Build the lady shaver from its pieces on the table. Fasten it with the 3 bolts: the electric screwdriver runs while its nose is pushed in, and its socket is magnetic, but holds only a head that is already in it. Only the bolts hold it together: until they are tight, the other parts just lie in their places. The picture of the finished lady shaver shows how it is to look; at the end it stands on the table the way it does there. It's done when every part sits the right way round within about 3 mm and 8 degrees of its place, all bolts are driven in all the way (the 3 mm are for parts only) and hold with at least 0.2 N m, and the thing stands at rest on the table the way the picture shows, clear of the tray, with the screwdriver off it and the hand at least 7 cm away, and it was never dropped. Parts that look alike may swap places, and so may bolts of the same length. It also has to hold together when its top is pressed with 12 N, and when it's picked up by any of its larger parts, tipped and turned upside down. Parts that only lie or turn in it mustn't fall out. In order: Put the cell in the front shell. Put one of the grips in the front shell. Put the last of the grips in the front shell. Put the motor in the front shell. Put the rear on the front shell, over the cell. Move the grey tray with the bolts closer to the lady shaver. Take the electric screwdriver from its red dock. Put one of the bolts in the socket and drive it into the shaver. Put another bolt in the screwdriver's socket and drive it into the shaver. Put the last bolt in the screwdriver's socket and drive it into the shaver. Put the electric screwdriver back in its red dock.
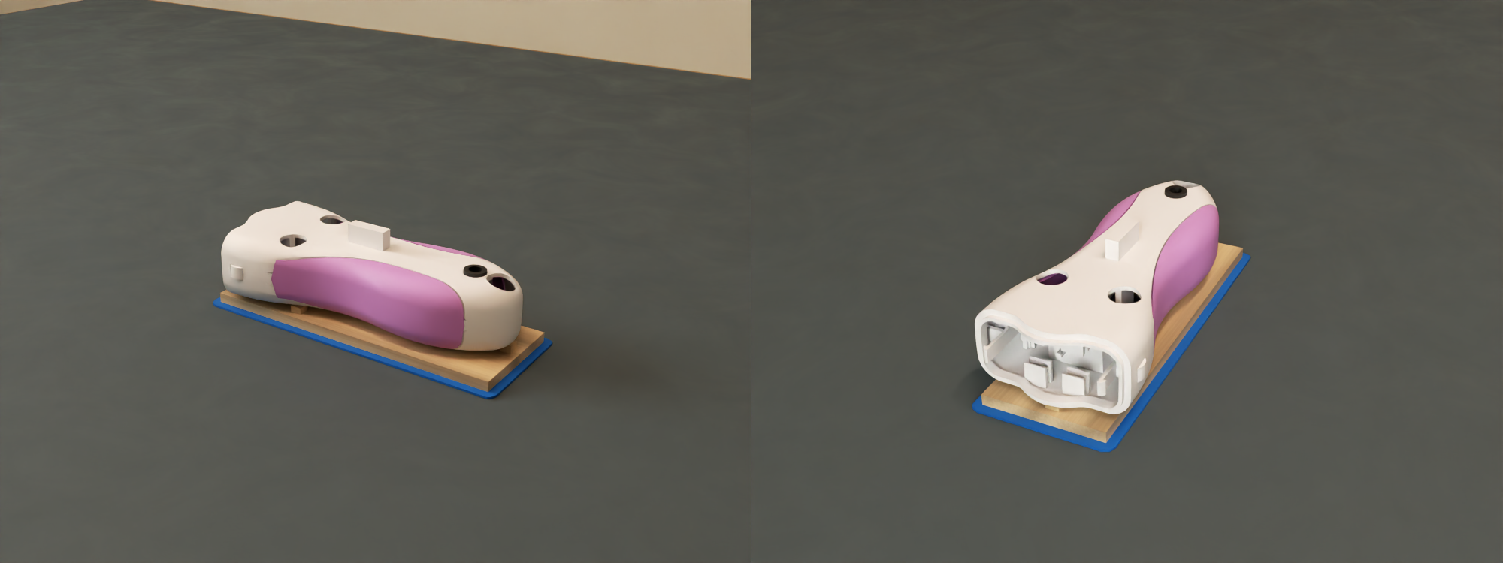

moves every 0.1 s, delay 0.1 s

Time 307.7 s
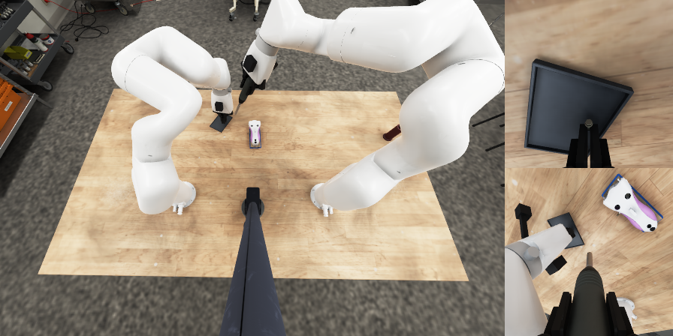C568 R495625385460592493560520422032e576554300 L461686394496596473598499480002e454568322

L504483519505513487500
L506485521507518483500
L507487517510521481500
L508488511513522480500
L507489504514521480500
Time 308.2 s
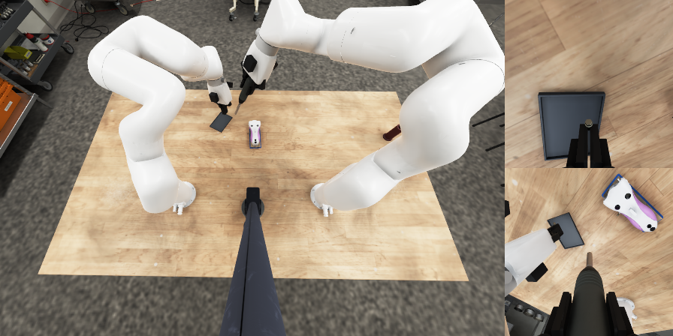C568 R495625385460592493560520422032e576554300 L464678403516597484584478450002e444563322

L508490498515522481500
L507491491516521483500
L507491484517519485500
L507490479518518486500
L508490474518517487500
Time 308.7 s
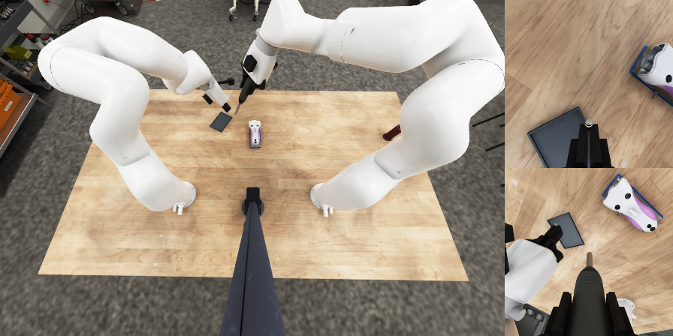C568 R495625385460592493560520422032e576554300 L468672399544590501549477416002e429556313

L507491469518516489500
L507491468516513491500
L507491470512510493500
L507492476509507495500
L505494485505504497500
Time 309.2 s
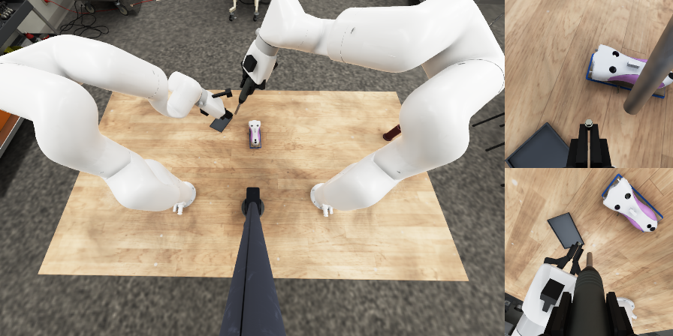C568 R495625385460592493560520422032e576554300 L472667385560579512525496403002e417553301

L504495491502502499500
hold
hold
hold
hold
